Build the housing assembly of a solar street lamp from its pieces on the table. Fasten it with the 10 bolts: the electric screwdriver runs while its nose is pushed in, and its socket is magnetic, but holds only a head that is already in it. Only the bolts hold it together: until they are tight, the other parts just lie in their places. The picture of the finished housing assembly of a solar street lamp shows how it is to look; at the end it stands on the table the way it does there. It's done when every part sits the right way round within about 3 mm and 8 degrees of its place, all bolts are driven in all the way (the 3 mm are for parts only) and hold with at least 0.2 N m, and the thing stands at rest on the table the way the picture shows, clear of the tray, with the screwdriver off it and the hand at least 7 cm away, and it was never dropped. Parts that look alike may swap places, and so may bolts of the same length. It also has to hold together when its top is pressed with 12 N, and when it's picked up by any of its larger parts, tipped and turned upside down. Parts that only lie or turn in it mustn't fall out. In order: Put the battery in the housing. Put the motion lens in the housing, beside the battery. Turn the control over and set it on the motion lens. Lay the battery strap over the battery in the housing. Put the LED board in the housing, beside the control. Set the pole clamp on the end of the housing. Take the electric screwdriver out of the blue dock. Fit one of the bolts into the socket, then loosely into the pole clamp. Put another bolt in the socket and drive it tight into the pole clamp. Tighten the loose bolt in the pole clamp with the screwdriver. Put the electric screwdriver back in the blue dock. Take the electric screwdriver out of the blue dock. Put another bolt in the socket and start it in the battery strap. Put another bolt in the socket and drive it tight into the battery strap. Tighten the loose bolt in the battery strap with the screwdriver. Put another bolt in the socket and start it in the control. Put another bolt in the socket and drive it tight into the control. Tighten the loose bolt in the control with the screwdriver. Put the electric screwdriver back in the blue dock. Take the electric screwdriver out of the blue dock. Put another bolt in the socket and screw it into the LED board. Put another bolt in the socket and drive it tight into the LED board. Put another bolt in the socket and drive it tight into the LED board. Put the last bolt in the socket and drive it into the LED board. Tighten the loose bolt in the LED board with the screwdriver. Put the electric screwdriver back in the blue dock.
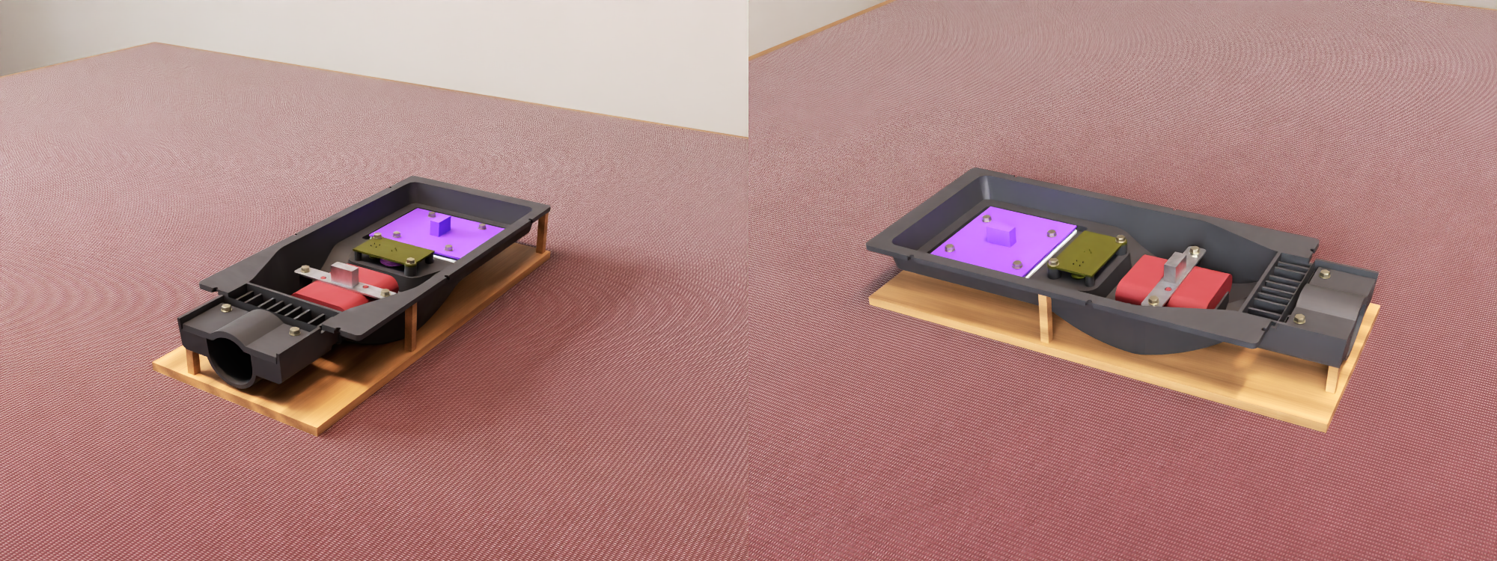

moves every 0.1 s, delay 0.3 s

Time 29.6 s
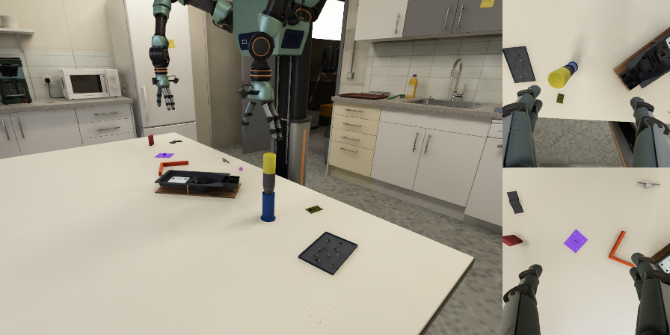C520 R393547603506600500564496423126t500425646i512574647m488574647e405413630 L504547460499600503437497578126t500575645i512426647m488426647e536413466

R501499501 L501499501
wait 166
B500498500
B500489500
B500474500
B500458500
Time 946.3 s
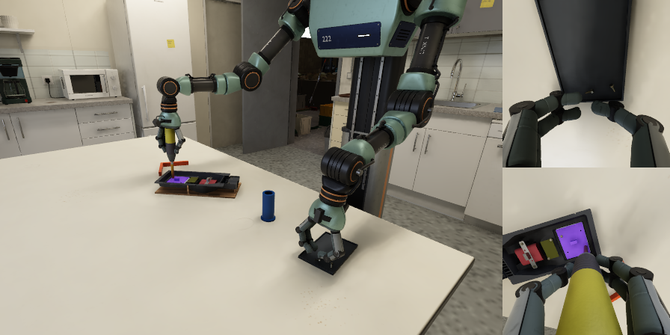C520 R421577510488599501407488534028t500476645i512521646m488521646e496509545 L539610391483598496561507421012t500515630i512486630m488486631e607526443

R522506494506500516500 L501504500
R518506495505500514500 Lt500494500i500505500m500505500
R513503497504500510500
R509499498502500506500 Lm500505500
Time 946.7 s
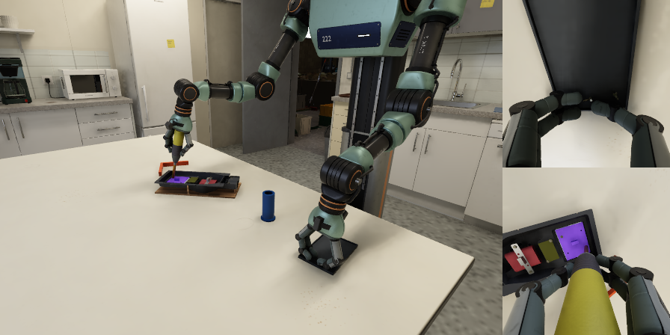C520 R428578507467594508411466532028t500476645i512521646m488521646e509518547 L539615391483598495561507421011t500515629i512486630m488486631e605525442

R504494499501500503500 Lt500496500i500505500m500505500
R501490500 L501500500m500504500
L502498500t500497500i500504501m500504501
L502495500t500499499i500501500m500501500
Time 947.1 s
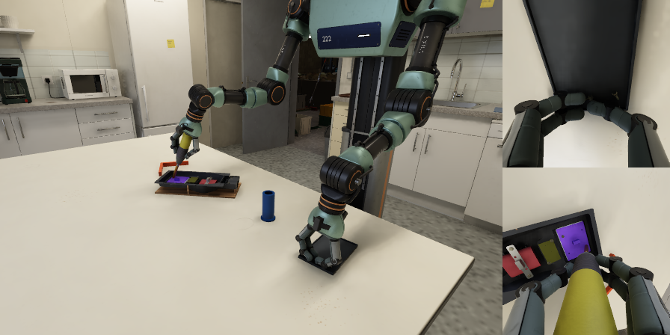C520 R432579506455589513417454530028t500476645i512521646m488521646e520524546 L539615391483598495561507421001t500509629i512491630m488491630e605525441

L501491500t500494496i500505498m500505498
L501488501t500490493i500508495m500508495
L501487502i500508495m500508495
L501489501t500492495i500507496m500507496
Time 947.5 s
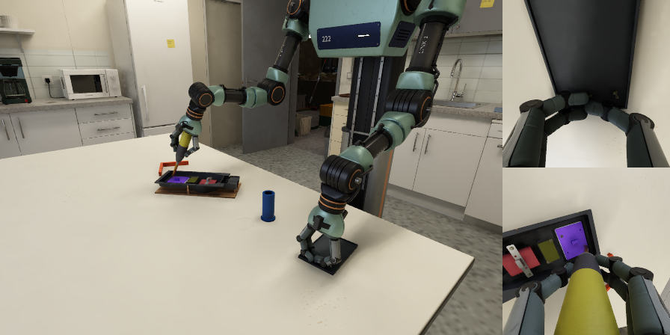C520 R432577506455588513417453530028t500476645i512521646m488521646e520524546 L539614391483598495561507421000t500507629i512495630m488495630e605525442

L501493500500499500500
L501497500
Lt500494496i500506497m500506497
hold
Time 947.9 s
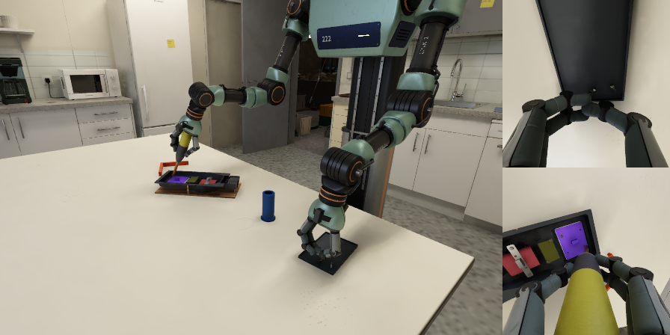C520 R432577506455588513417453530028t500476645i512521646m488521646e520524546 L539609391483598495561507421000t500503627i512498629m488497629e607526443

Lt500494497i500505497
Lm500505497
Lt500495497i500505497
Lt500495497i500504498m500505498
hold
hold
Lt500496498i500504498m500504498
hold
Li500503498
Lt500496498i500503498m500503498
hold
hold
Lm500504498
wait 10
Rm500484495
hold
hold
hold
hold
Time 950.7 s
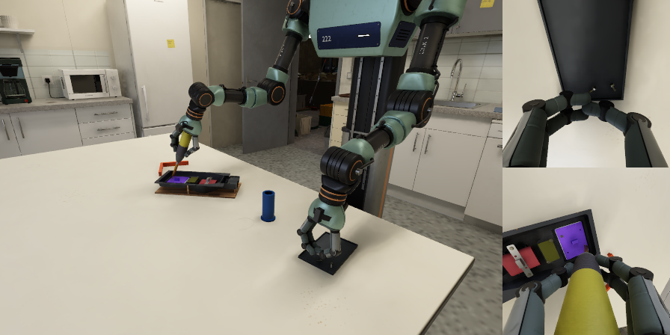C520 R432577506455588513417453530028t500476645i512521646m488521646e520524546 L539609391483598495562507422000t500503628i512497630m488497630e607526443

hold
hold
hold
hold
Rm500483494
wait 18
Rt500524491
hold
hold
hold
Rm500484494
hold
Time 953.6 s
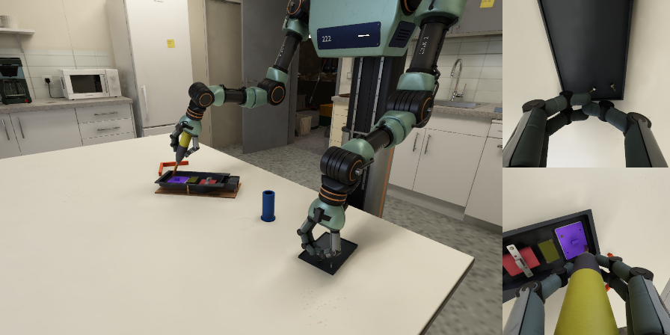C520 R432577506455588513417453530028t500476646i512521646m488521646e520524546 L539609391483598495562507422000t500503628i512497630m488497630e607526443

hold
hold
hold
hold
hold
hold
hold
Rt500525490
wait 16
R501497500
R498491501499500497500 L501491500t500498499i500501499m500502499
R494482503497500493500 L501480499t500504500i500496500m500497500
R492474501495501490500i500480492 L501476498500495500500t500509501i500492500m500492500
R494472496492502487500 L503480499500489500500t500509501i500492500m500492500
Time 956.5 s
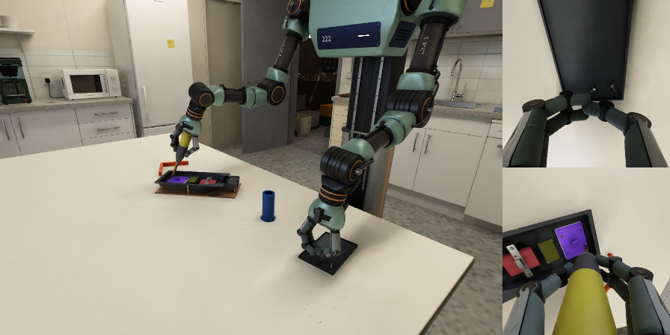C520 R432577506456589513417454530028t500475646i512521646m488521646e520524546 L539609391483598495562507422000t500503628i512497630m488497630e607526443

R504476484490504486500 L504492499500487500500i500494501
R516484471488506487500 L504505499500490500500
R527491462487507488500 L503512499500494500500
R530492459487508488500 L502512499
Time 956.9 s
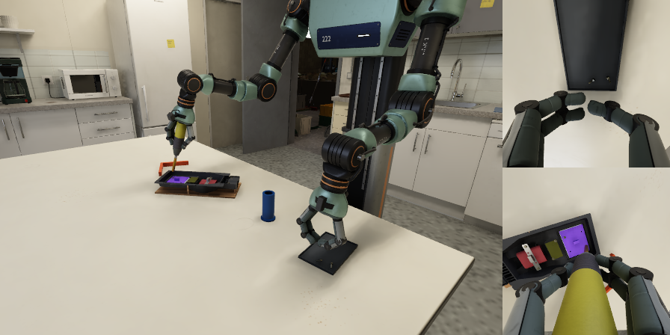C520 R429568505470595506411470535028t500475646i512521646m488521646e511520547 L539601391484598494569507428004t500512629i512490630m488490630e609526444

R530492461488508487500 L502508500
R529492462488508487500
R528492462488508487500
R528492462489508486500
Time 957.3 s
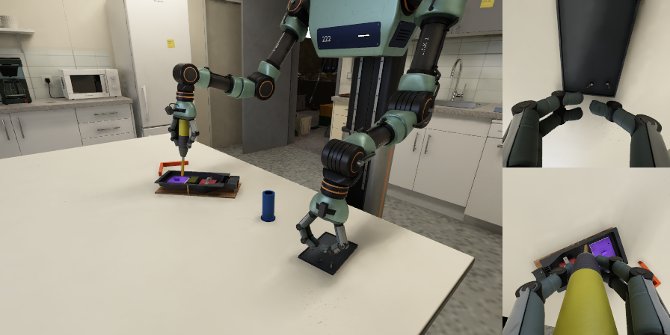C520 R440565489486599490412492547028t500475646i512521646m488521646e509518542 L540605390485599493574507433007t500513629i512488630m488488630e608526444

R528493462490507486500
R527493461490507485500
R526493462490507485500
R527493461490507485500
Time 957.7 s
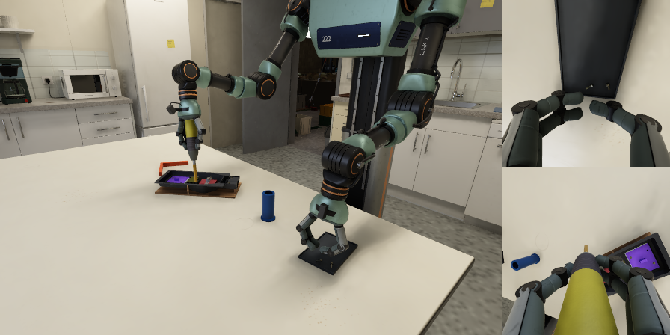C520 R451563472504597475419517556028t500475646i512521646m488521646e510517536 L540606390484598492574507433007t500513629i512488631m488488630e608526444

R527493462491507485500
R527494463491507485500
R526494465492506485500
R523495469493505487500
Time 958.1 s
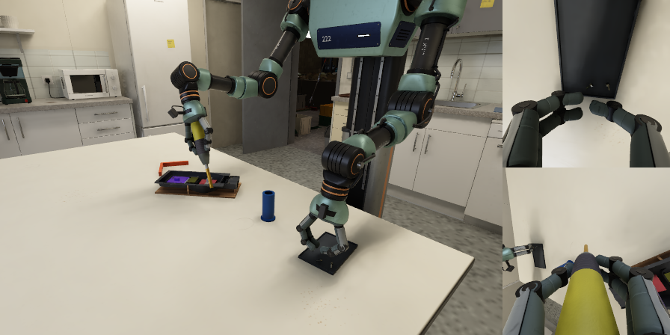C520 R461561457518591463429538560028t500476646i512521646m488521646e510515529 L540606390484598492574507433007t500513629i512488631m488488630e608526444

R518495476495504490500
R513496484496503493500
R507496493498501496500
hold
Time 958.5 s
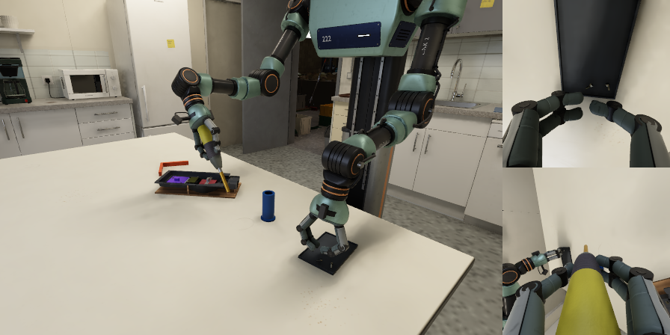C520 R472559441534580450446560559028t500476646i512521646m488521646e512513523 L540606390484598492574507433007t500513629i512488631m488488630e608526444

hold
hold
hold
hold
hold
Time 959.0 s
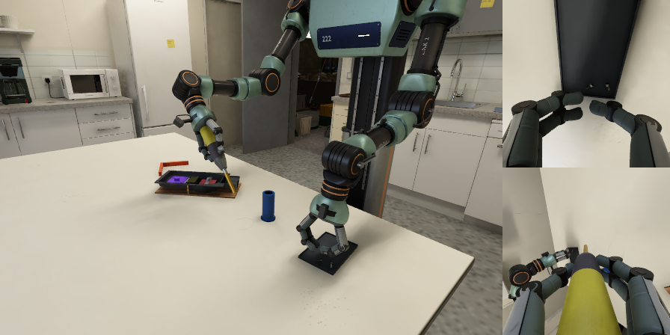C520 R474558437537577448450564559028t500476645i512521646m488521646e512513521 L540606390484598492574507433007t500513629i512488631m488488630e609526444

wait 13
L500503501
L500511501
L500516501
L501516501
L501512501
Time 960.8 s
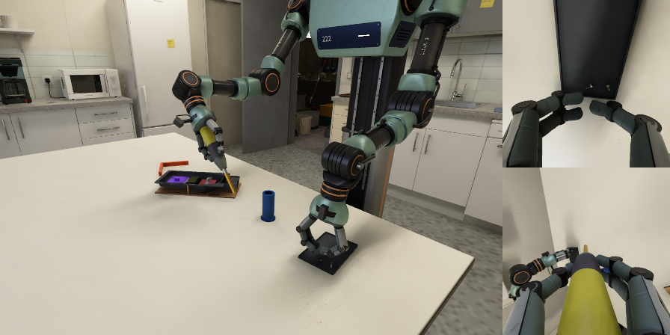C520 R474558437537577448450564559028t500476645i512521646m488521646e512513521 L540606390484598492574507433007t500513629i512488631m488488630e608526444

L502510501
L501506501
hold
hold
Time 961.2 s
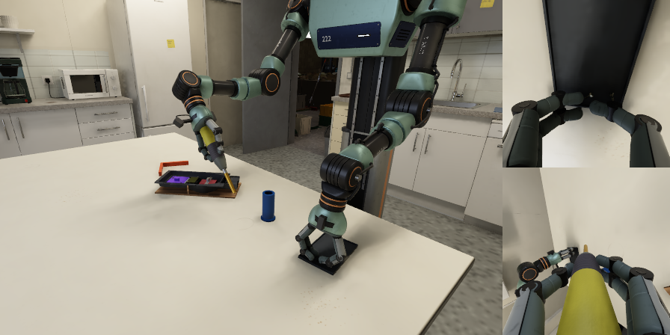C520 R474558437537577448450564559028t500476645i512521646m488521646e512513521 L540614390484598492574507433007t500513629i512488631m488488630e606526443

Lm500499501
hold
Li500499501
Lt500500501
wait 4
Lt500501501i500499501m500498502
hold
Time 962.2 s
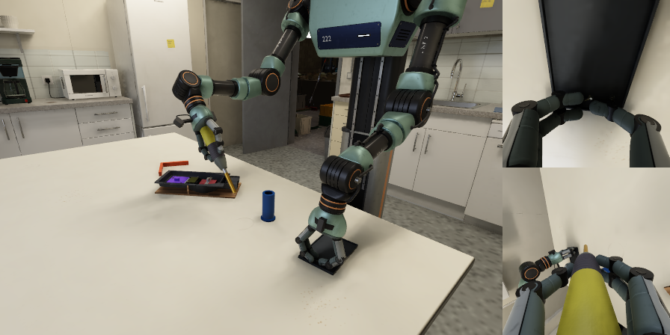C520 R474558437537577448450564559028t500476645i512521646m488521646e512513521 L540614390484598492574507433007t500513630i512488631m488488631e606525442

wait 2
Li500499501
Lt500501500
hold
Lt500495500i500505500m500504501
Lm500505500
L502500500t500495500i500505500m500505500
Lt500496500i500505500m500505500
Lt500498498i500502499m500501499
L502498501t500494495i500505497m500505497
L501495501t500490493i500508495m500508495
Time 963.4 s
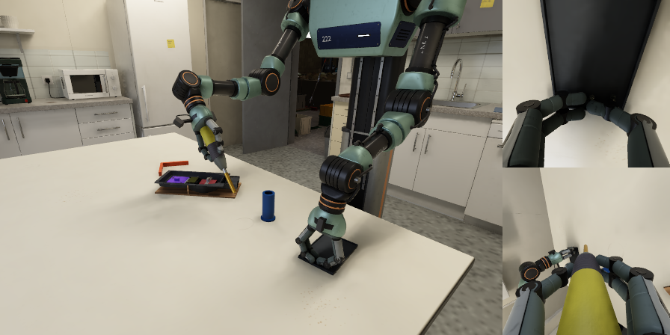C520 R474558437537577448450564559028t500476645i512521646m488521646e512513521 L540614390484598492574507433000t500509630i512493630m488493630e606525442

L500490501t500492495m500507497
L500487500i500506497m500505498
L501487500i500507497m500505498
L501487500t500492495
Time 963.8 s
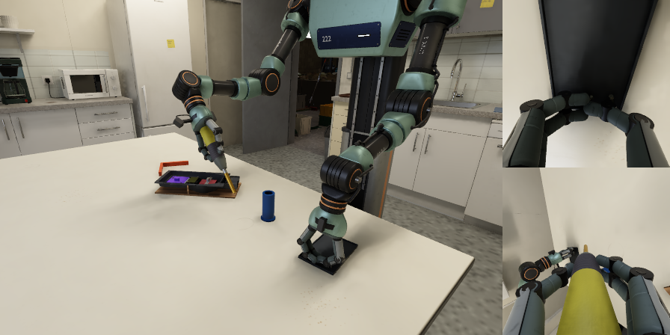C520 R474558437537577448450564559028t500476645i512521646m488521646e512513521 L540614390485599492574507433000t500505627i512496629m488497628e606526443

Li500508496m500506497
L501496501t500491494
hold
Rm500483494 Lt500492495m500505497
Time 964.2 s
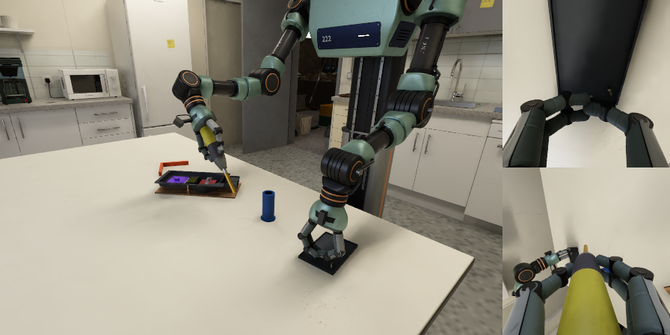C520 R474558437537577448450564559028t500476645i512521646m488521646e512513521 L540610390484598492574507433000t500505628i512496629m488498629e608526444

Li500507496
Lt500493495
Li500507497m500504498
L501496501
L501486501500499500500t500493496
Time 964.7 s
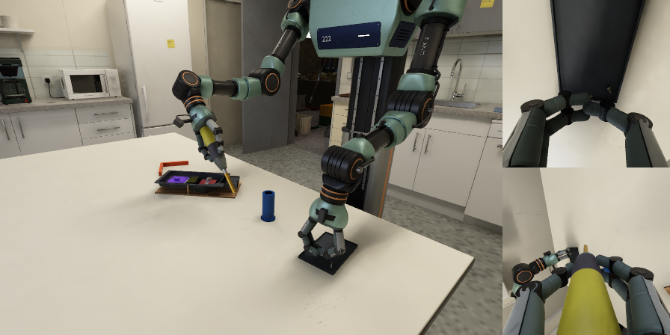C520 R474558437537577448450564559028t500476645i512521646m488521646e512513521 L540609390484598492574507433000t500504628i512496630m488498629e608526444

L499478501501496501500t500494496i500506497
L495482504504491503500i500505497m500503498
L491493508506486505500t500495497m500503499
L488499510508483505500
L487500510508483505500
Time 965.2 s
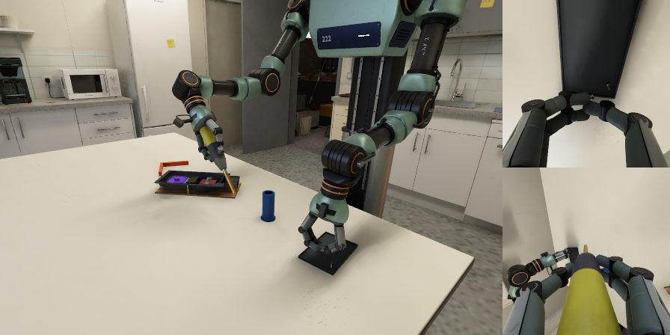C520 R474558437537577448450564559028t500476645i512521646m488521646e512513521 L540604390484598493576507435000t500504629i512496630m488498629e609527445

L487499509509483506500i500504498m500503498
L488499510509483506500t500496497
L489499510509483505500
L489499510509483504500
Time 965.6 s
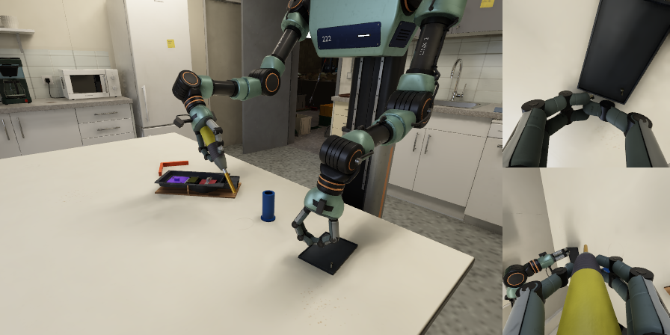C520 R474558437537577448450564559028t500476645i512521646m488521646e512513521 L535603394479598499587518454000t500504629i512496630m488498630e607526444

L489498509510482504500
L489497508510483504500
L489497508510483504500
L489497509510483503500
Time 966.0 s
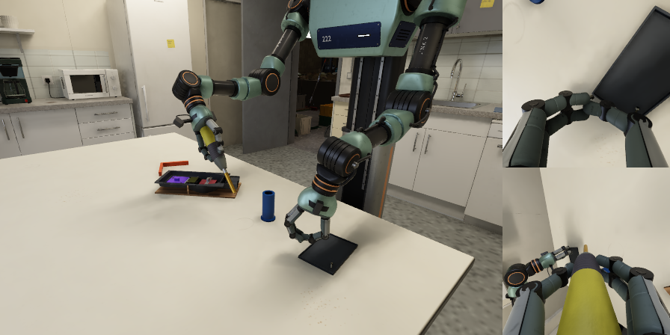C520 R474558437537577448450564559028t500476645i512521646m488521646e512513521 L530603399472596505594528479000t500505629i512496630m488498630e606526444

L489497509511483503500
L490497508511484503500
L490497508511484503500
L490496508512483502500
